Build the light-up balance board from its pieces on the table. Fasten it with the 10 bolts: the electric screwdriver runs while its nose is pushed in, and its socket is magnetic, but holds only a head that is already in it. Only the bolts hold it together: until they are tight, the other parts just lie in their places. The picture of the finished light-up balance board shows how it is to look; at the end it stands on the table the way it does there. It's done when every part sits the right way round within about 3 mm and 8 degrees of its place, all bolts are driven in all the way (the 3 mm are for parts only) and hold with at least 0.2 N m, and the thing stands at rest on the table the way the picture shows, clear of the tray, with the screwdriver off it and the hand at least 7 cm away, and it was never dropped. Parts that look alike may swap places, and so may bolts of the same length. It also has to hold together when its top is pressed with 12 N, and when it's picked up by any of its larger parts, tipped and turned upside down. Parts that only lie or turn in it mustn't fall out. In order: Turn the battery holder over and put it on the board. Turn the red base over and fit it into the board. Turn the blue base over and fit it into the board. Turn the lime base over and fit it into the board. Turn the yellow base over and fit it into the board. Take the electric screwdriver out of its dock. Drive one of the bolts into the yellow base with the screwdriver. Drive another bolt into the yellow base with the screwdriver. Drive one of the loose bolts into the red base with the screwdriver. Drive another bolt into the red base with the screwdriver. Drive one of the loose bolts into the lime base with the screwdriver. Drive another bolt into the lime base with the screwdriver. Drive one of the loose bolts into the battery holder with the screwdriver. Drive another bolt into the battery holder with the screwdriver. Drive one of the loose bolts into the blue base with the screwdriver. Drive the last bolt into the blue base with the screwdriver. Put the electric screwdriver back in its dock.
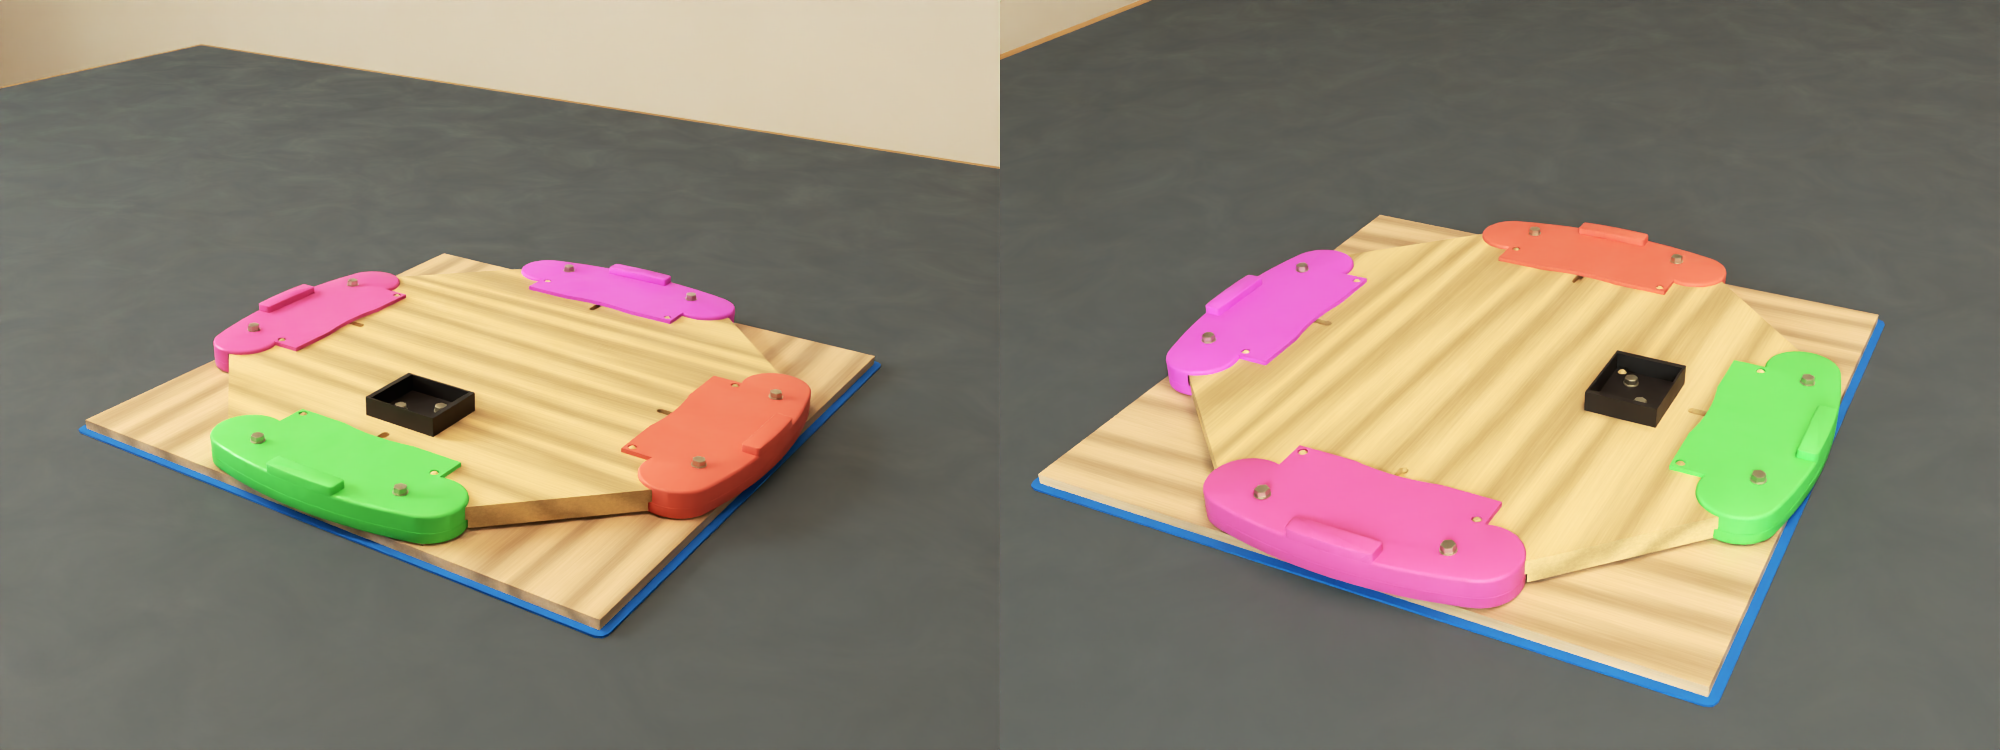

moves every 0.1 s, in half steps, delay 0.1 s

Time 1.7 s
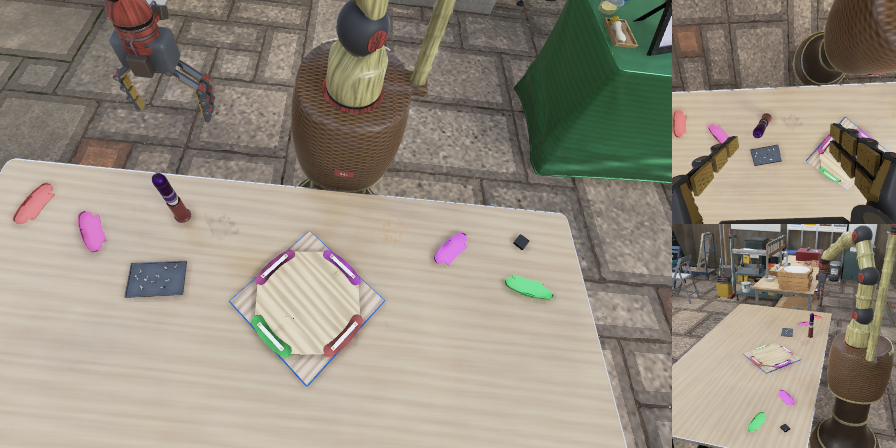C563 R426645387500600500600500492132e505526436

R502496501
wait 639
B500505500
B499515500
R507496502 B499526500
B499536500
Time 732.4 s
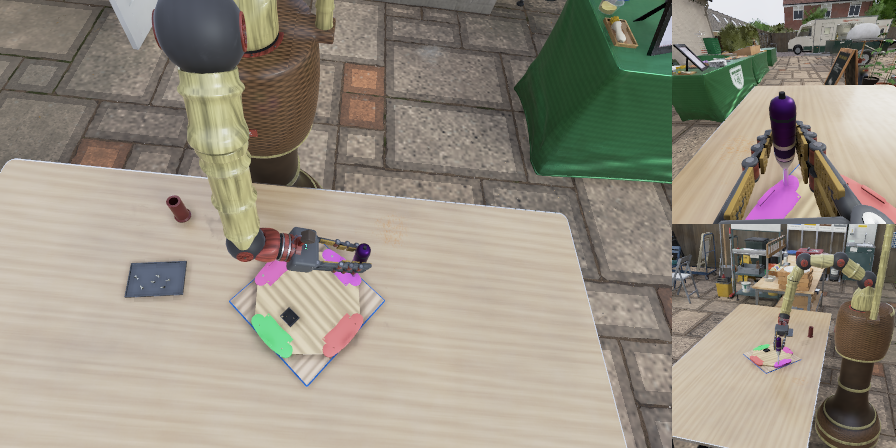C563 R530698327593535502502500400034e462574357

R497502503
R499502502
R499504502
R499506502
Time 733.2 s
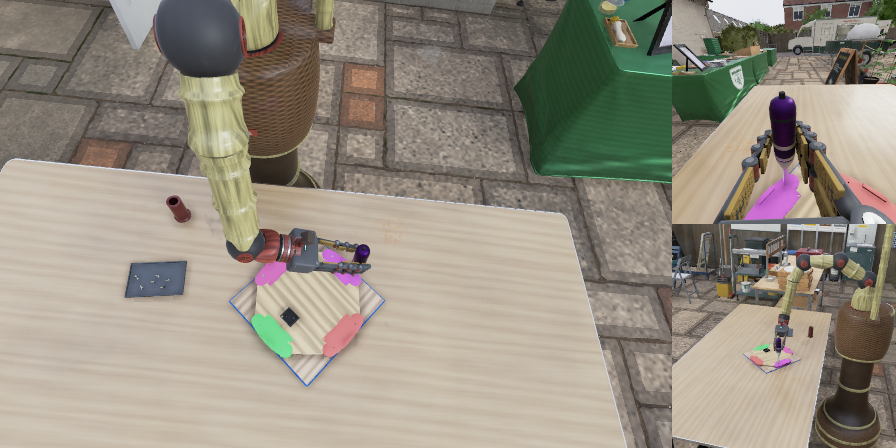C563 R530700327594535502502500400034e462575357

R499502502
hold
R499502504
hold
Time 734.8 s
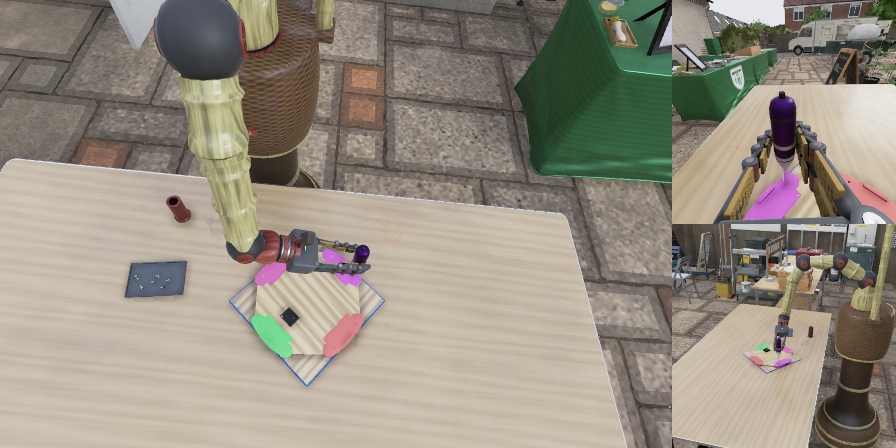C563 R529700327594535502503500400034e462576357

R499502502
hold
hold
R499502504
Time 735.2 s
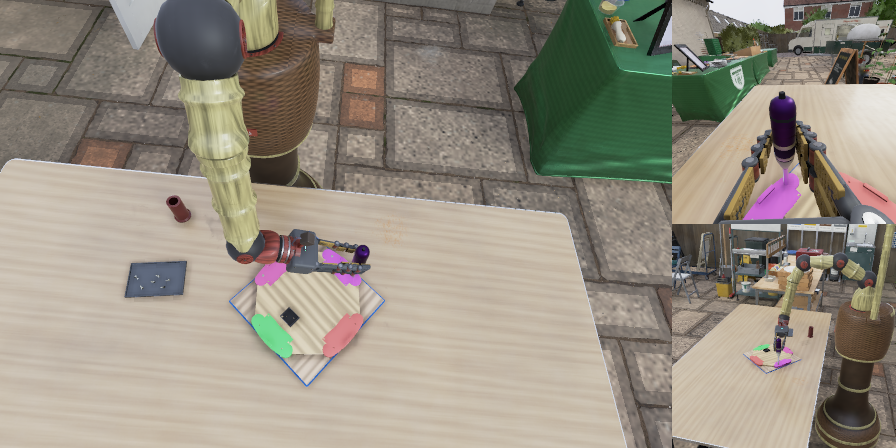C563 R529700327594535502503500400034e462576357

hold
hold
hold
R499502504
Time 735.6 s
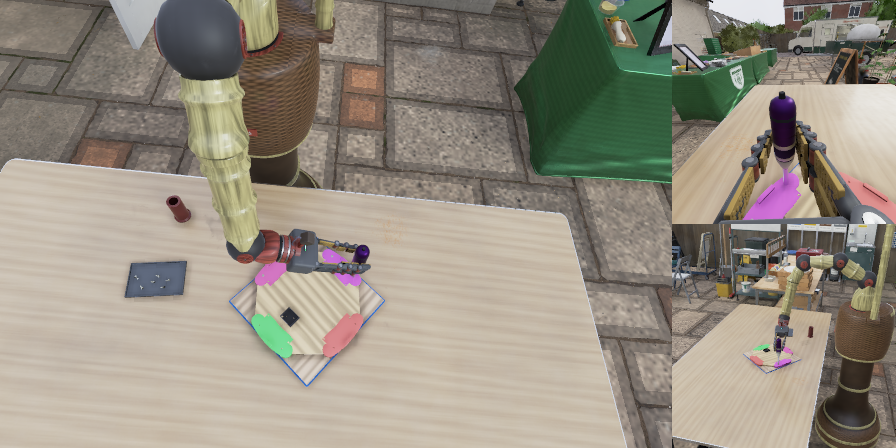C563 R530700327594535502502500400034e462576357

hold
hold
R499502502
hold
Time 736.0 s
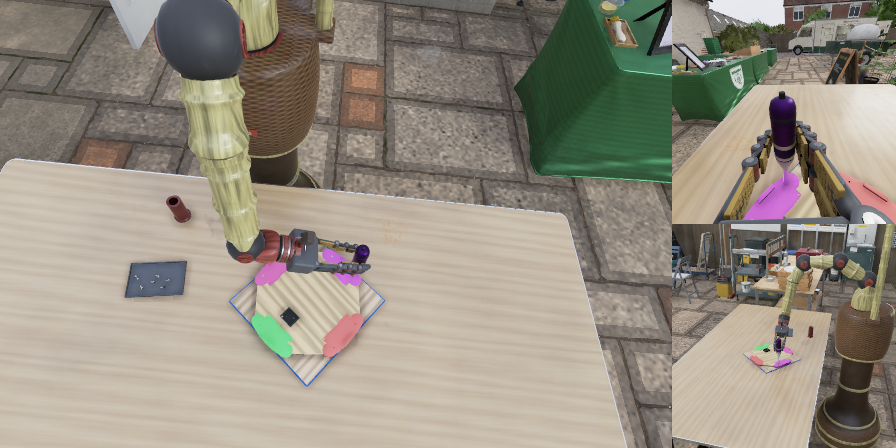C563 R530701327594535502502500400034e462576357

hold
R499504504
hold
hold
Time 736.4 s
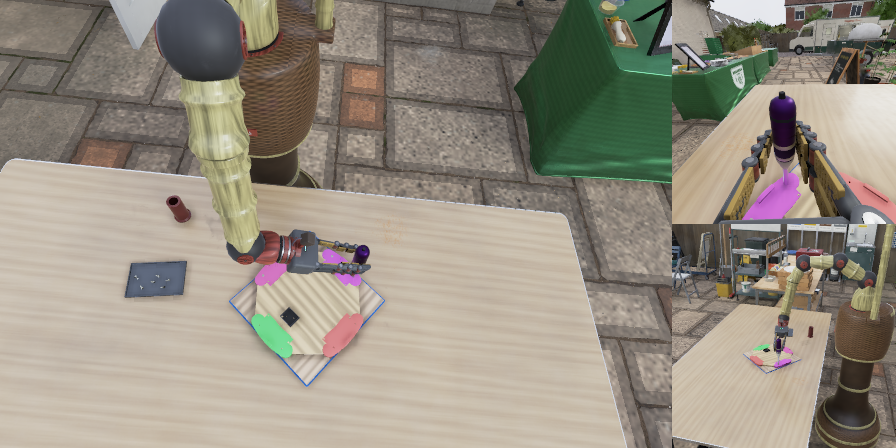C563 R530701327594535503503500400034e462577357

R499502502
R499504502
hold
hold
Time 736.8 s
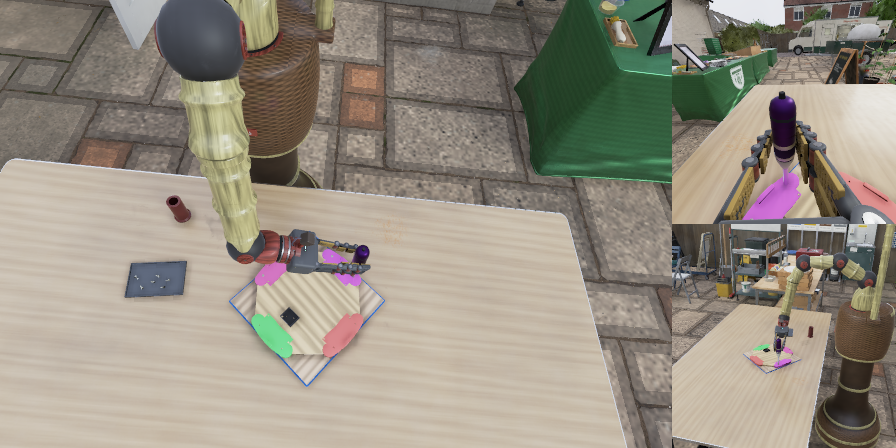C563 R530701327594535502503500400034e462577357

hold
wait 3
R499500504
R499496504
R501492504
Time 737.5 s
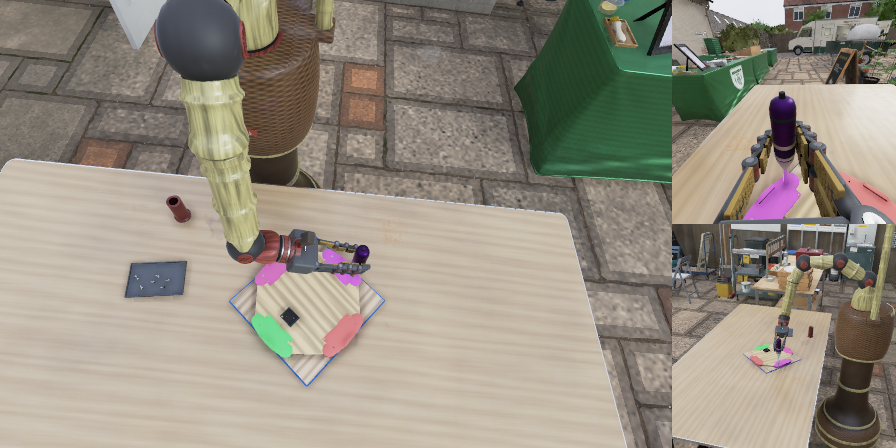C563 R530701327594535502502500400034e462577357

R499488502
R499484502
R497476503
R497470503
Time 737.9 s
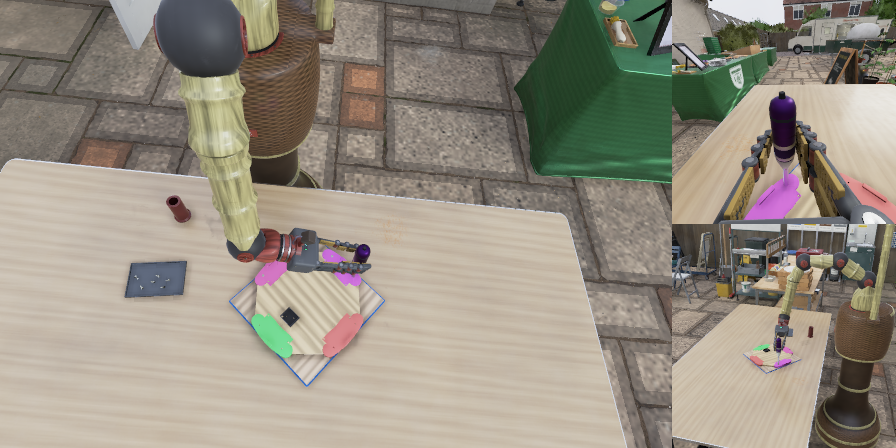C563 R530699327593536502502500400034e463575357

R497472503
R497476503
R499480502
R499486502
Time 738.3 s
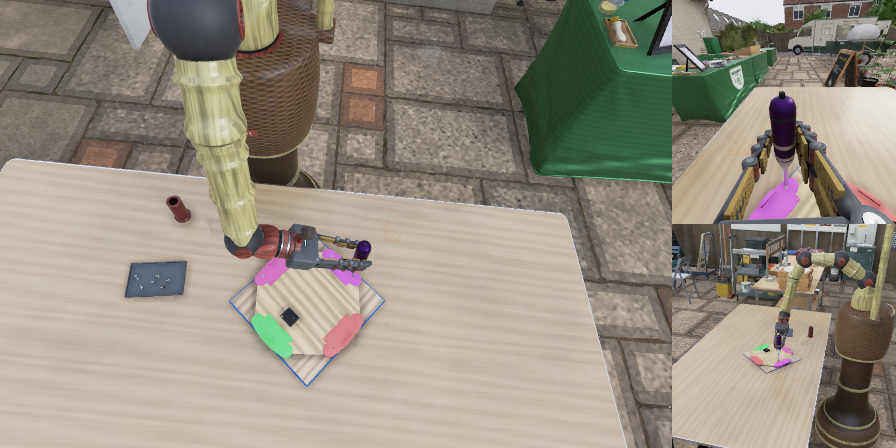C563 R529694327593536502502499400034e462570359

hold
hold
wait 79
R494494501
R484494502
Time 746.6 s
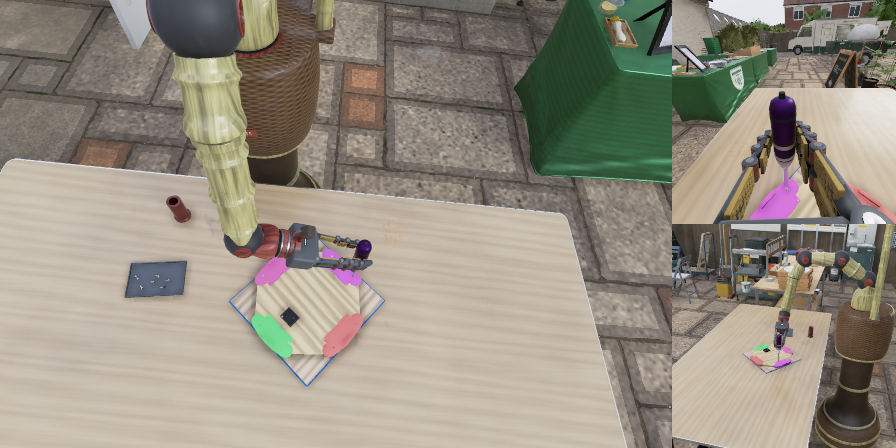C563 R529694327594535502502499400034e462569359

R465494500
R443494502
R424492502
R408494504
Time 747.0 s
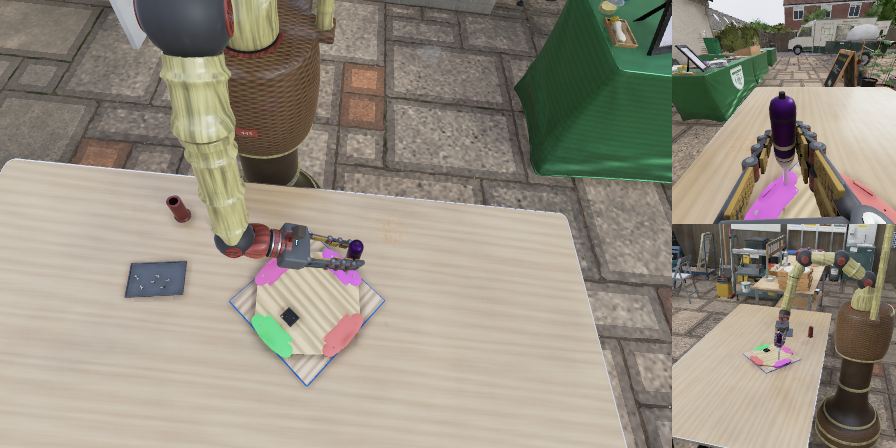C563 R523693327593535502502499400034e457569359

R400494504500498500500
R397494501
R397494499
R397494499
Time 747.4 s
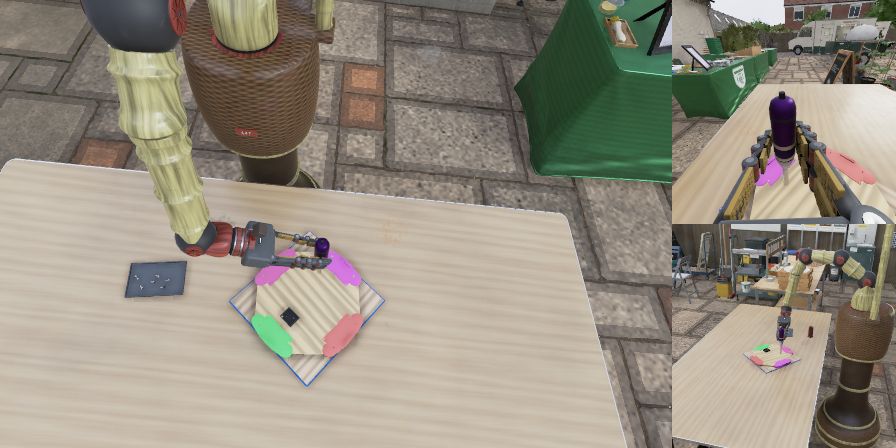C563 R500693327593535502503499400034e438569360

R397494501500498498500
R397494499
R396496497
R395498499
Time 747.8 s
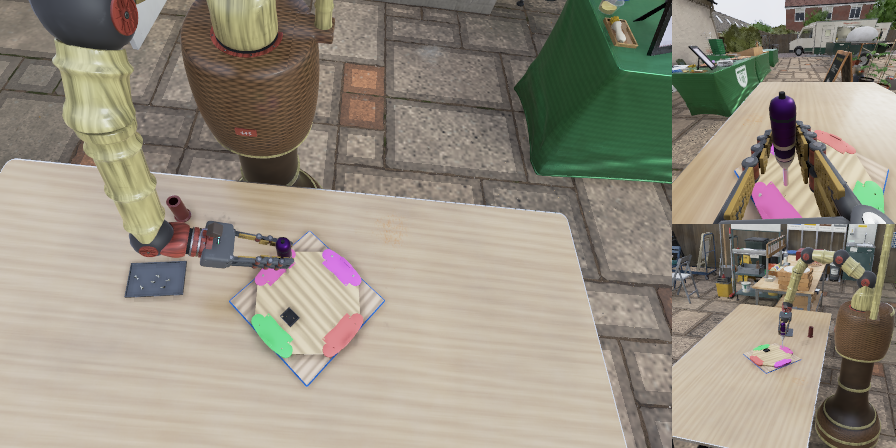C563 R478692326594535503503499400034e423571363

R395498501
R397500499500498502500
R399500500
R399498500
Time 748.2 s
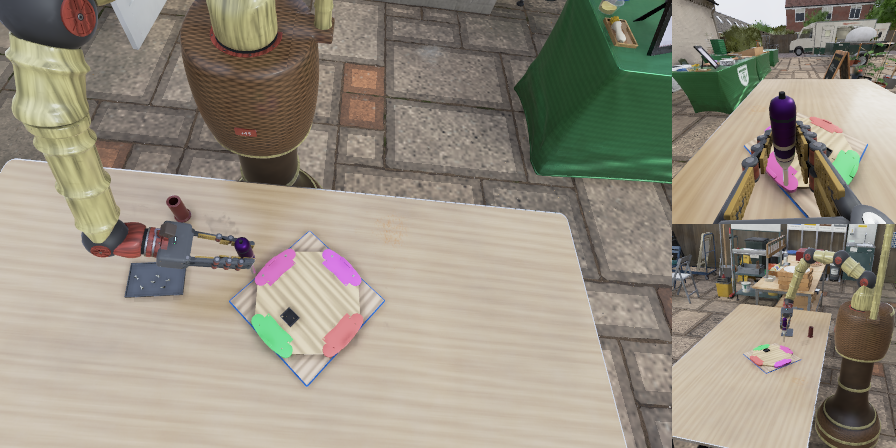C563 R459693326594535503504499400034e412574365

R398498503
R398500503
R397500501
R399500500500498500500
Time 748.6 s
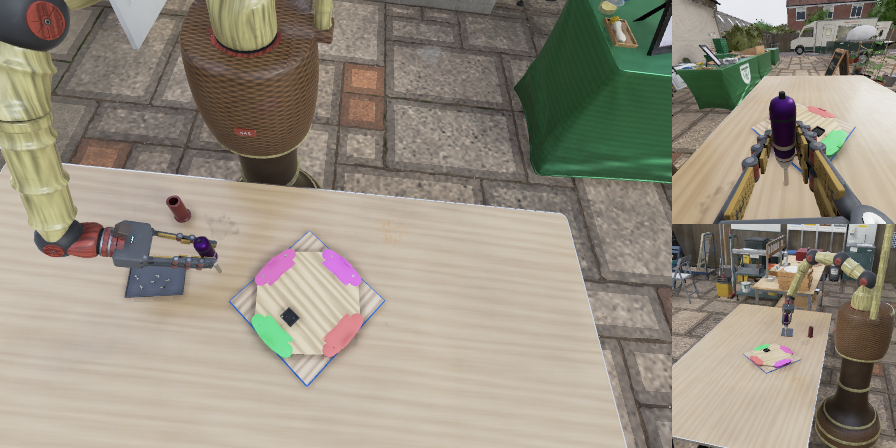C563 R436693326594535504504499400034e400579370

R401498500
R403498499
R407500498
R418508500
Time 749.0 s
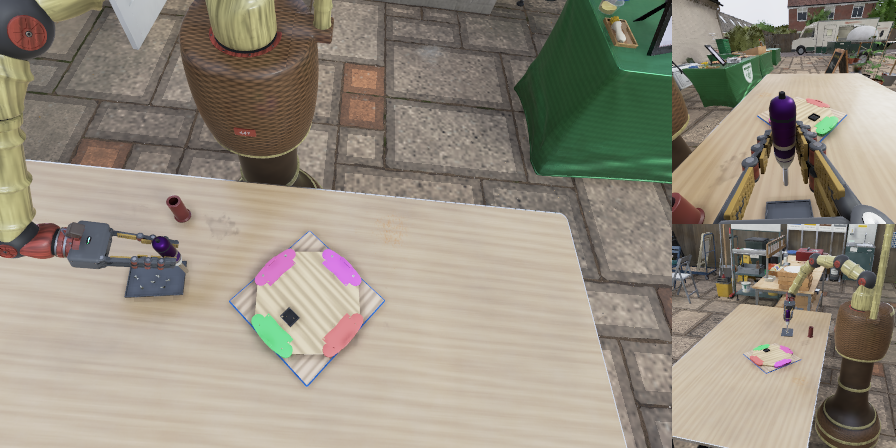C563 R412694326594535505505500400034e387589376

R434514500
R455516501
R473514500
R492510500
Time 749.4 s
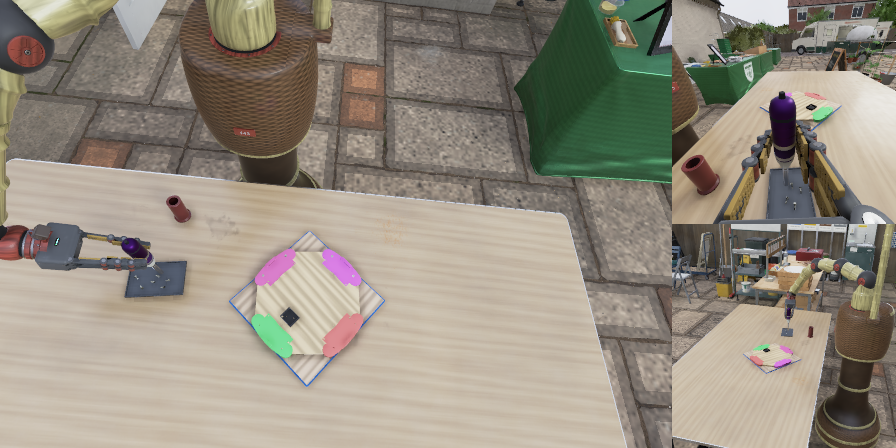C563 R399697326594535505505500400034e383596378

R500506500
hold
hold
hold
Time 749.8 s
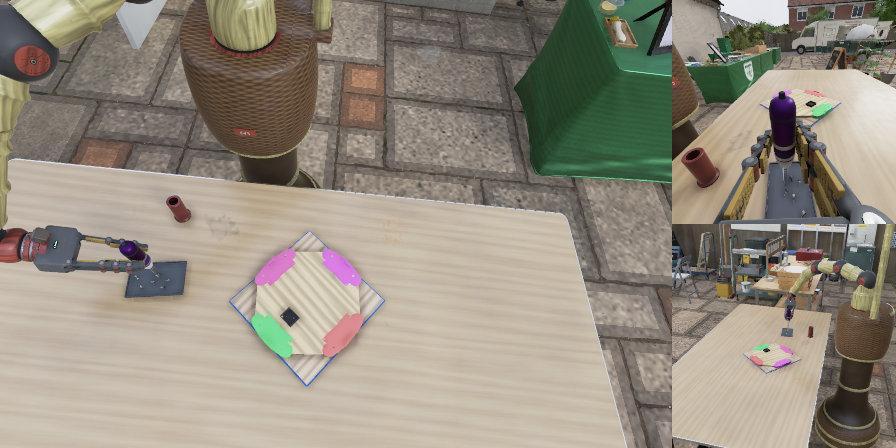C563 R398700325594535505505500400034e382600378

hold
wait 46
R499498504
R497502503
R494504501
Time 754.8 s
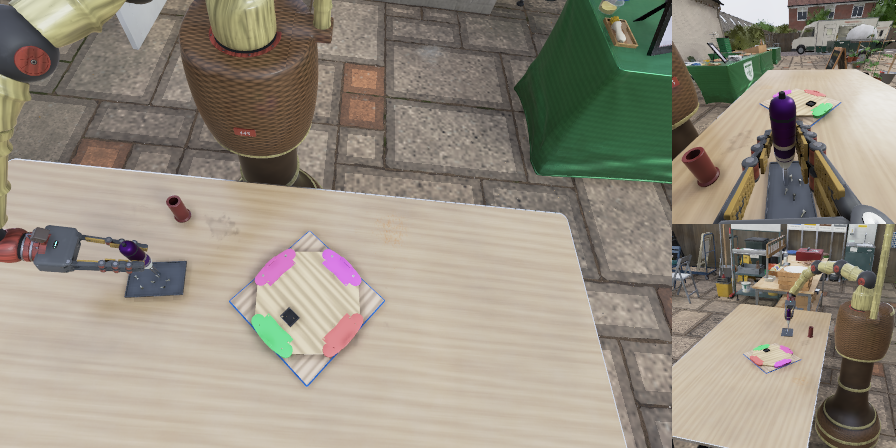C563 R397700326594535505505500400034e382601378

R496506501
R499506502
R500506502
R500502502
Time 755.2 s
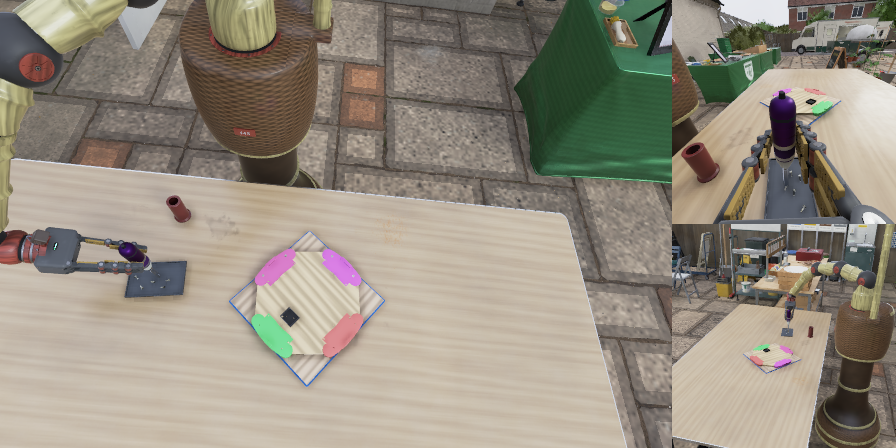C563 R396702326594535505505500400034e381603378

R503502503
hold
R501500504
R499500504
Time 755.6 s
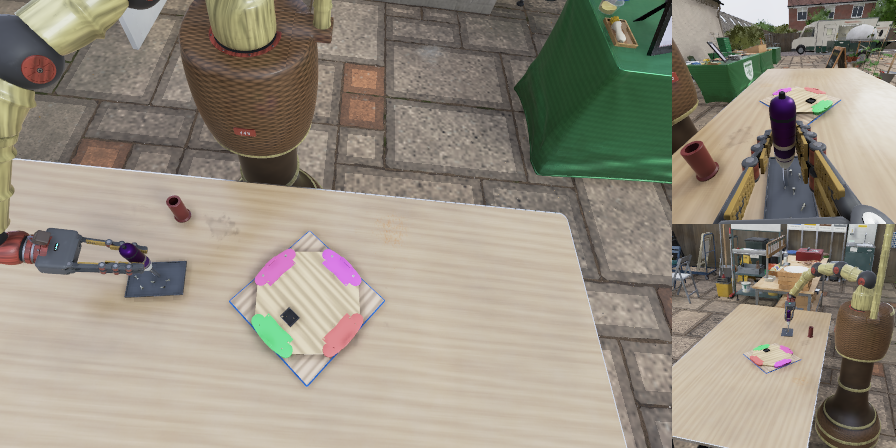C563 R396703326594535505505499400034e381604379

R495500505500502500500
R489498507500504502500
R485498508500506502500
R485498508500506502500
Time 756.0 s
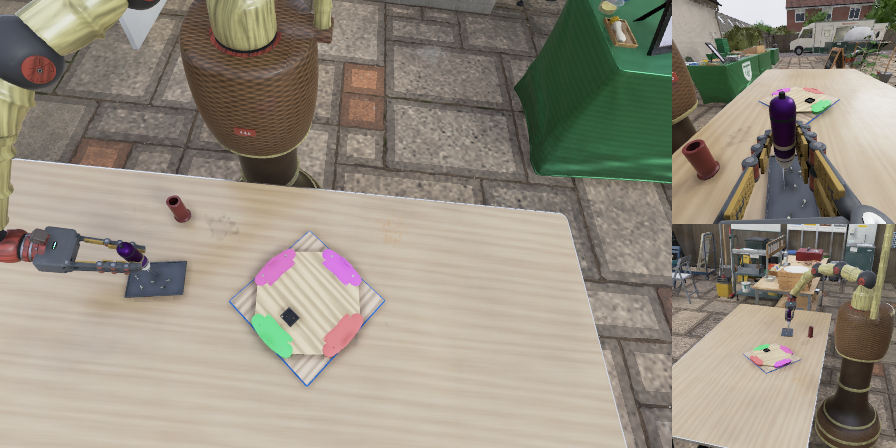C563 R394703326594535502503499400034e380605380

R486500510
R483498508500504502500
R483498508500506502500
R484498510500506502500
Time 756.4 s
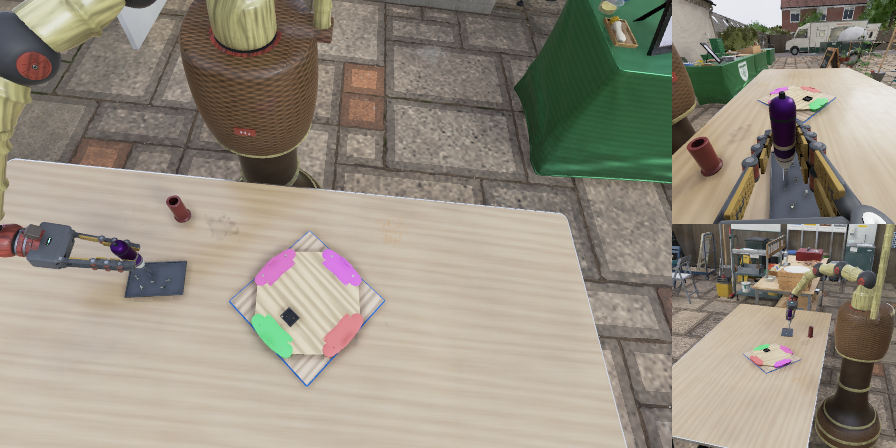C563 R390703327594535499500499400034e378605381

R486498510500504502500
R486496510500504502500
R486496510500506502500
R485498508500506500500
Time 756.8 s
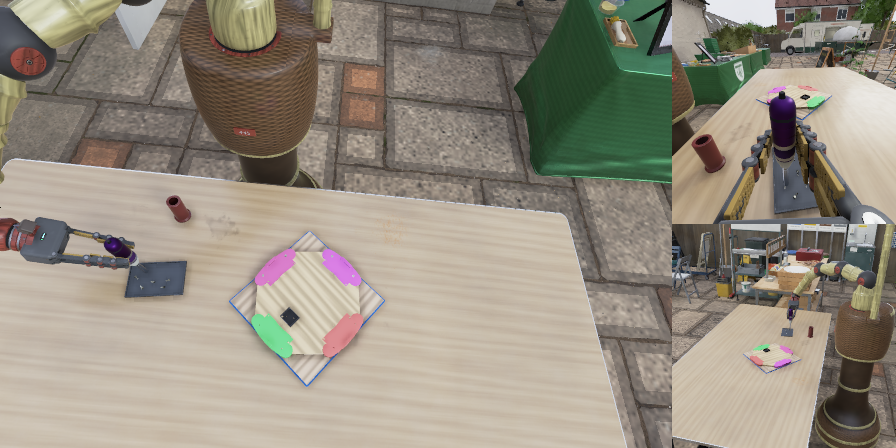C563 R387703329594535496496499400034e376605384

R487498507500504500500
R488498509500504502500
R486498510500506502500
R484498510
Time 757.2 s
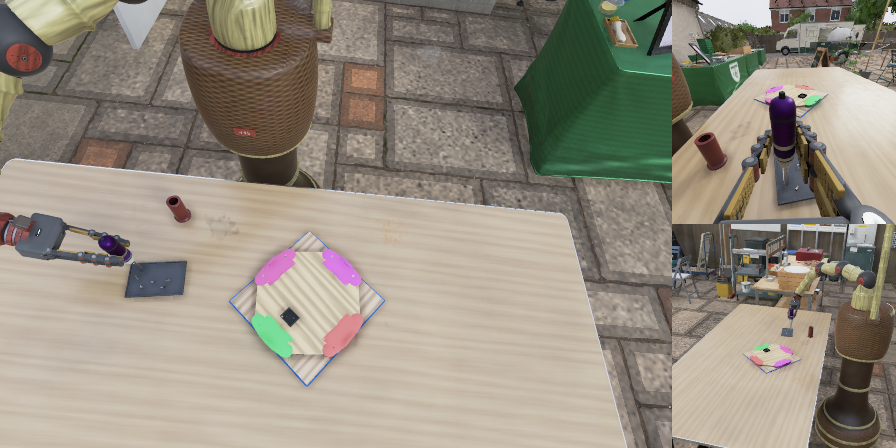C563 R384703330593535493492499400034e374605386

R486498510500504500500
R487498507500504502500
R491498506500504502500
R495496505
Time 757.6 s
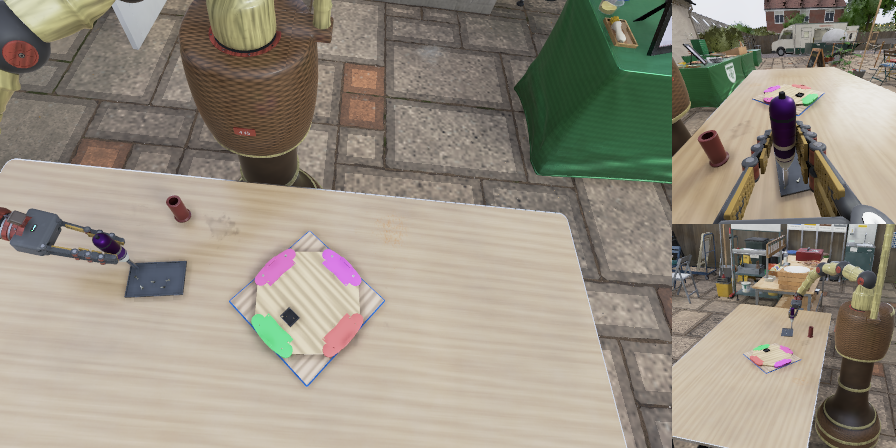C563 R380703331593534489489499401034e372605388

R501494504
R503492503
R502490501
R502486501
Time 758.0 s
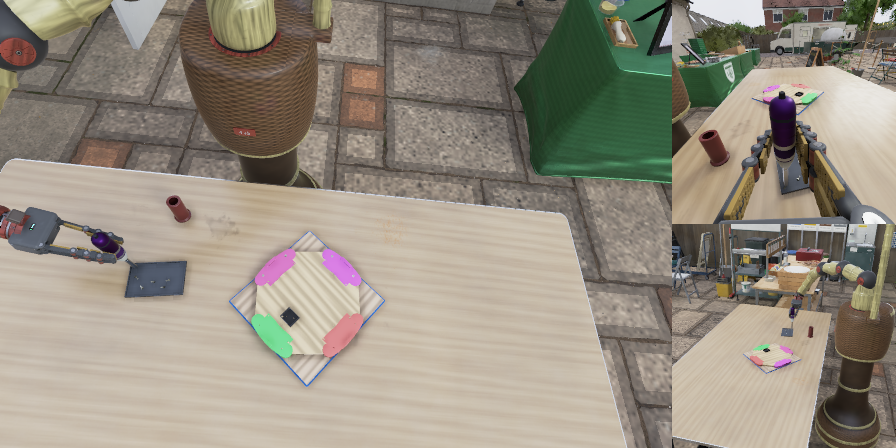C563 R380703332593535489488500401034e371604389

R503482503
R505484503
R506486500502500501500
R511490495506500507500
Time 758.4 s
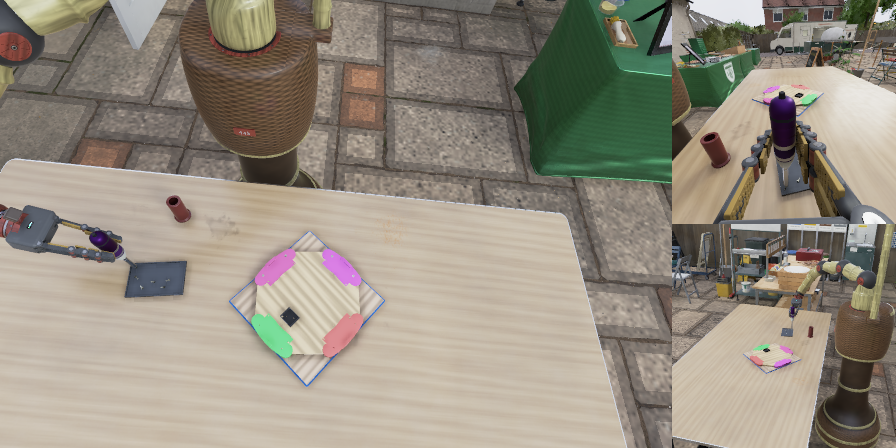C563 R380701332593535489488500401034e372602389

R518492489508498515500
R527492483511498520500
R536494479515498525500
R540498480517498529500
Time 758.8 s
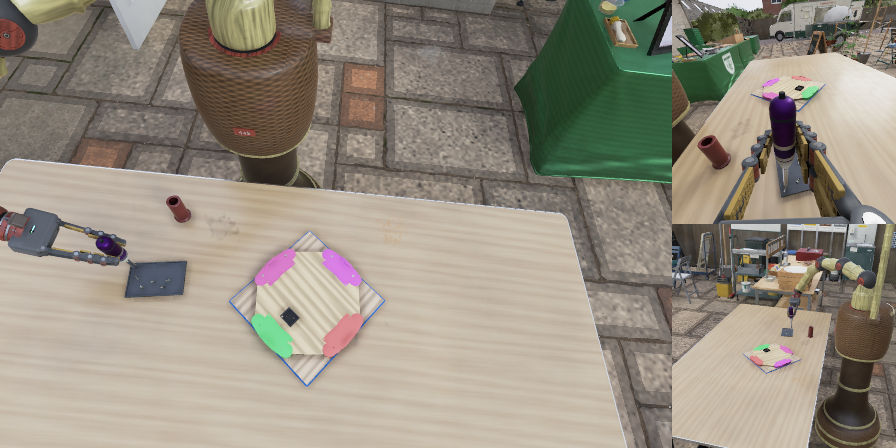C563 R384700329589546493489506401034e375594386

R540502480520498530500
R538504480520498530500
R538506480520498530500
R538512478518498531500
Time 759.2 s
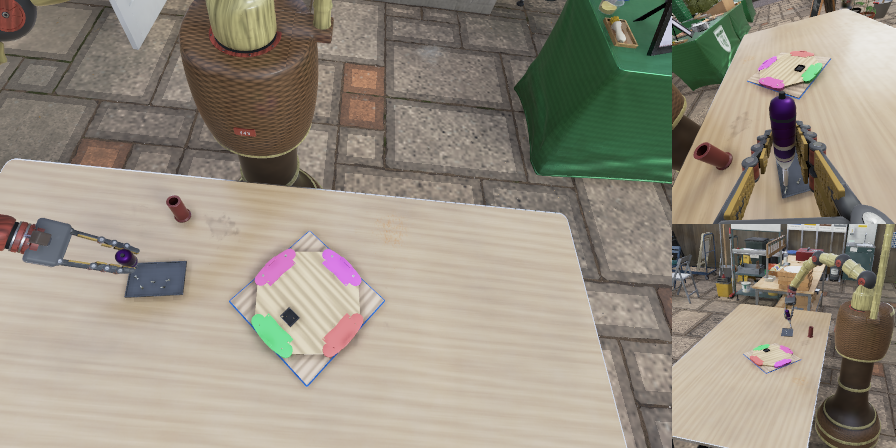C563 R393703323575566503487519403034e387579377

R538516478518496531500
R536518479520496530500
R536520481520498530500
R534520481518498531500
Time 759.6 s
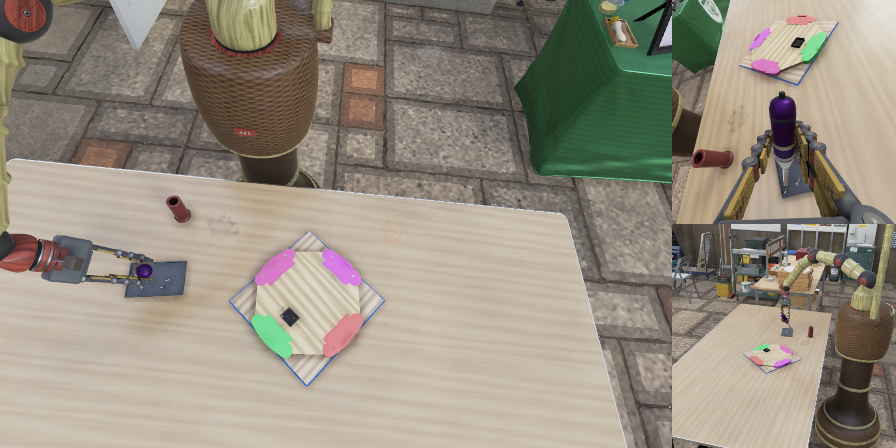C563 R400707319561578514485529406034e396576372

R535522483518498531500
R533524484518498531500
R532526486518498531500
R528528489518498531500
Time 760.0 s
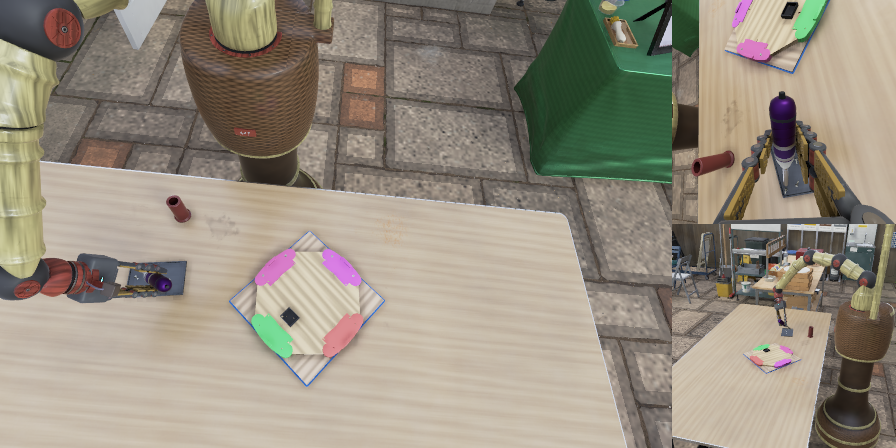C563 R407713315542587527478538410034e408577364

R528528489517498529500
R525526492516498525500
R519522495513498519500
R512516497508500515500
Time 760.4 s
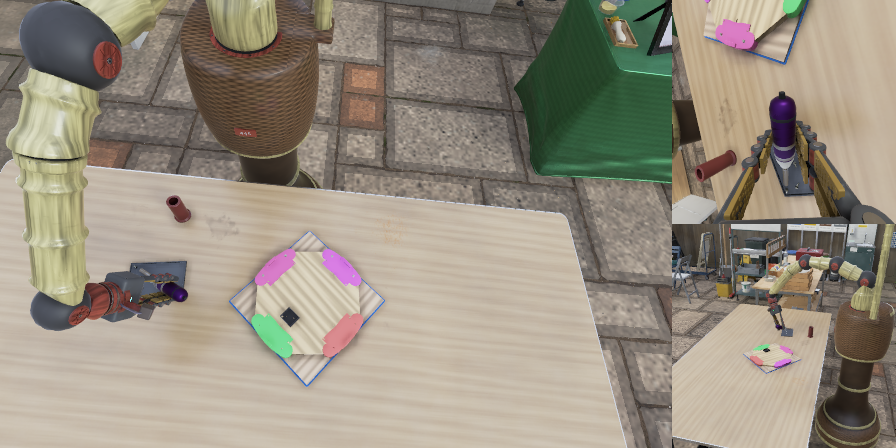C563 R412720312524589539472545415034e419584358

R506510500504500507500
R500500502501500504500
R500496502
hold
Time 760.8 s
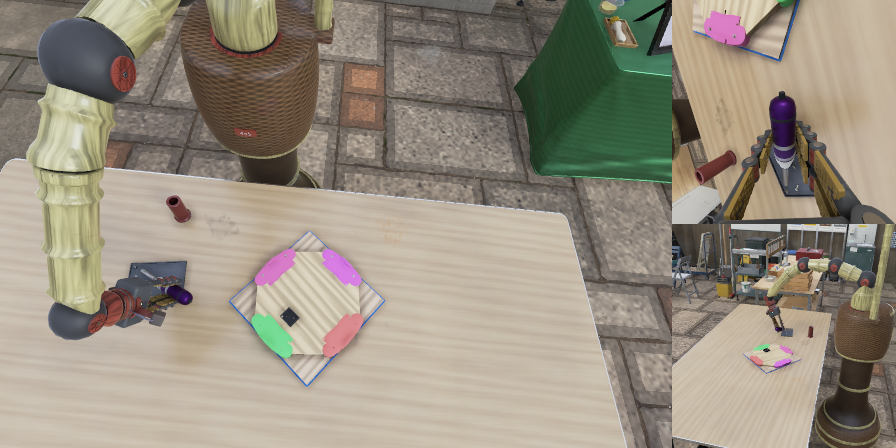C563 R413723312519589541469546416034e422588356

hold
hold
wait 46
R493498506
R486500510
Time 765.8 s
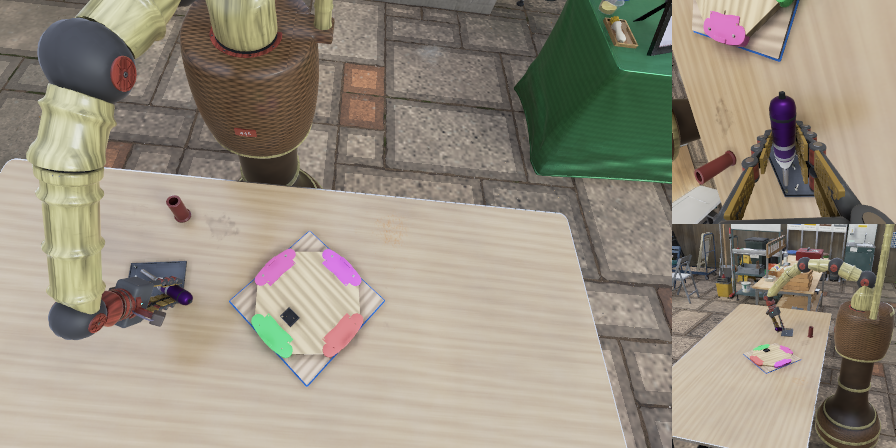C563 R413723312519589541469546416034e422588356

R484502512
R486500510
R490500509
R493498506
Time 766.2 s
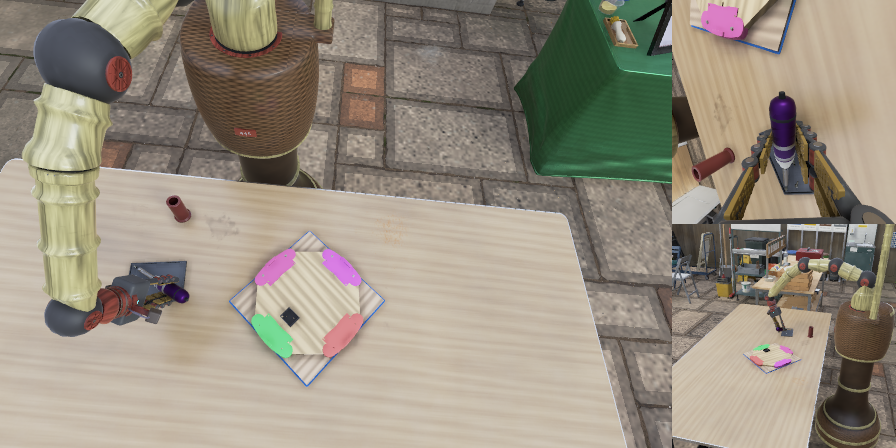C563 R410724313519589541469546416034e420588357

R496498507
R495498505
R495496505
R493496506
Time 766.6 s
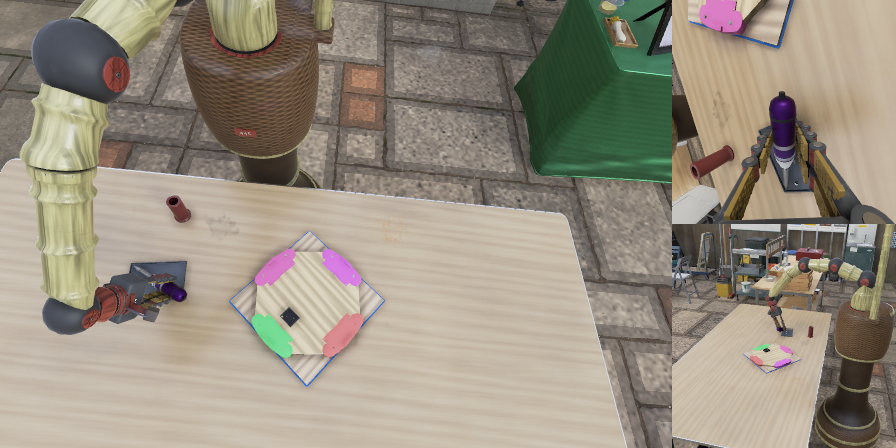C563 R409725314519589542469546417034e420589357

R495496505
R497496505
R499496504
R497496505
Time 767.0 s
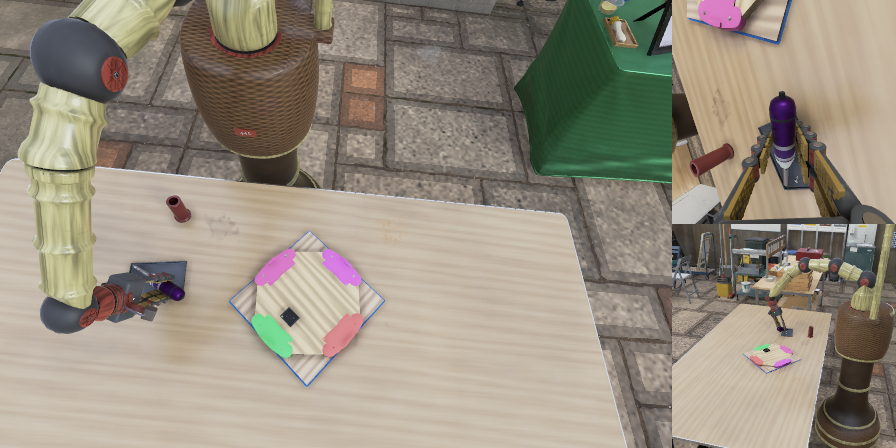C563 R407725315519589542469546417034e419589357

R497496505
hold
R499498504
R499498504
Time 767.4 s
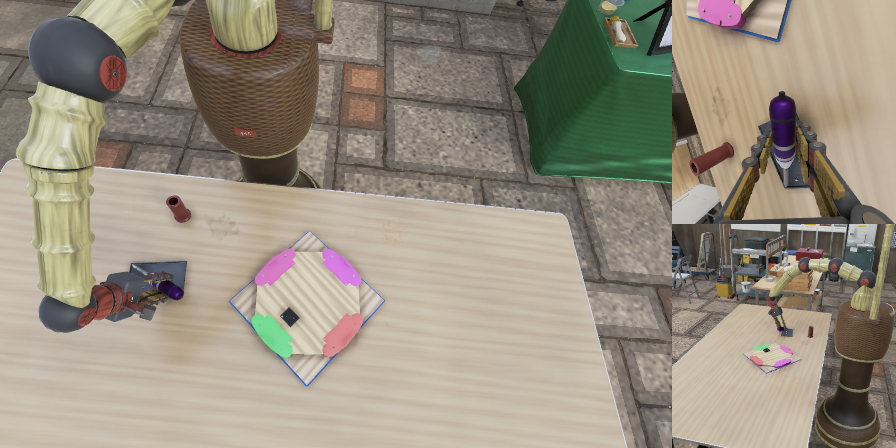C563 R406725315519589542469546417034e418589358

R499498504
R497498503
hold
R499496502
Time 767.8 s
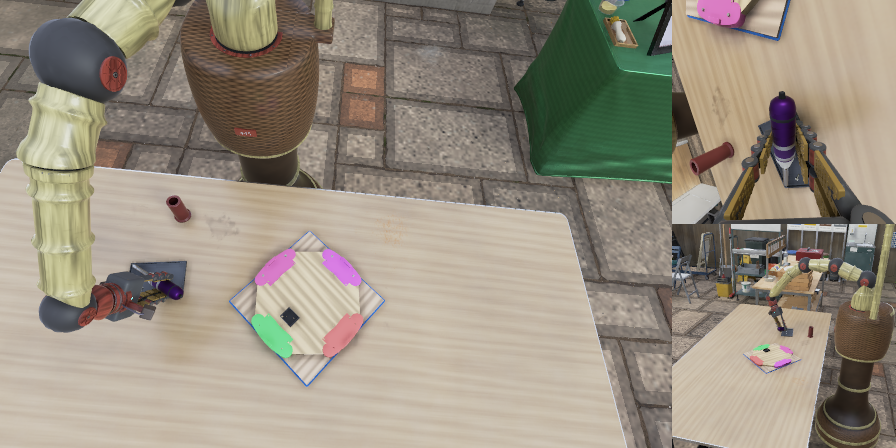C563 R406725316519589542469546417034e418589358

R502494501
R504492501
R508490498
R511490495
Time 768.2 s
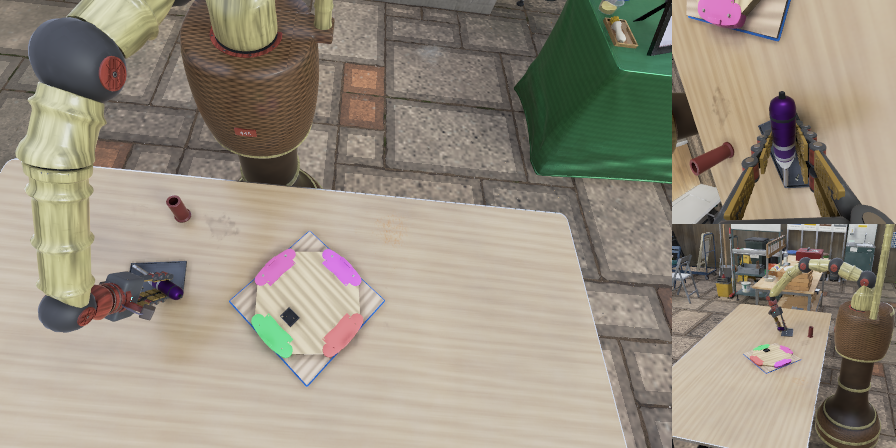C563 R406725315519589542469546417034e418589358

R515488494
R519488493
R519488493
R517488494
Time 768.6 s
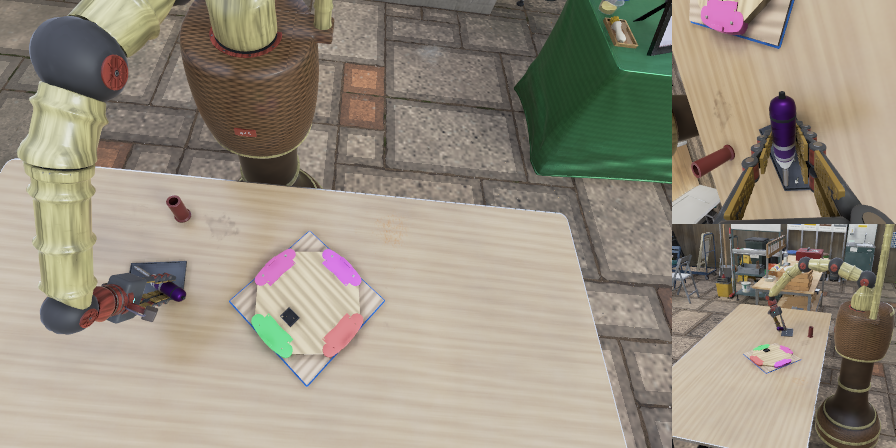C563 R409724314519589541469546416034e420588357

R509490496
hold
hold
hold
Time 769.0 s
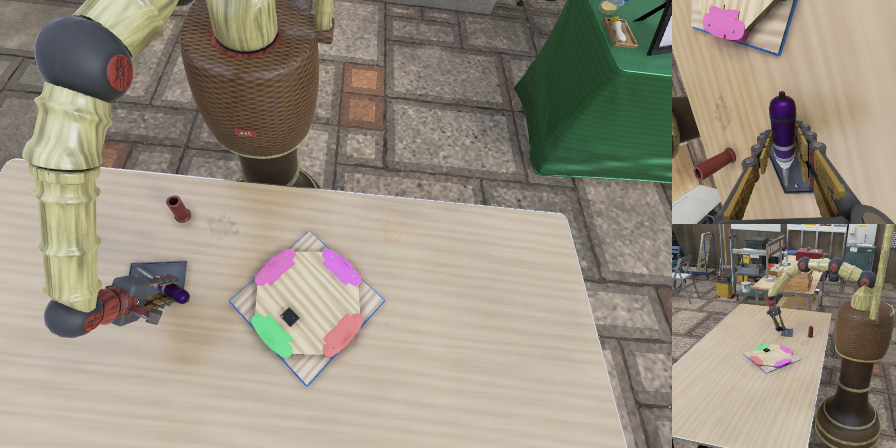C563 R411723313519589541469546416034e421588357

hold
hold
hold
hold
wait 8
